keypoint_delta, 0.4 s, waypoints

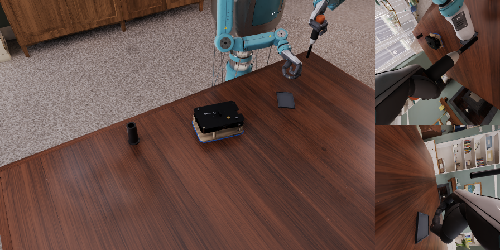R 503 873 1162, -25 75 -62, 70 -30 -64, 0, tips 18 38 106, 19 52 108, 7 45 64. L 604 618 1162, 45 27 -85, 89 -24 40, 0, tips 36 -65 101, 19 -34 73, 5 -34 72. Base. Camera 1698, 0 72 70, 100 0 0

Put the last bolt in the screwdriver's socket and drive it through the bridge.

R503510530508466459514467467t501502498i500497498m500500500 L465482498470502484468502490t497495498i503488482m501491480 B500500500
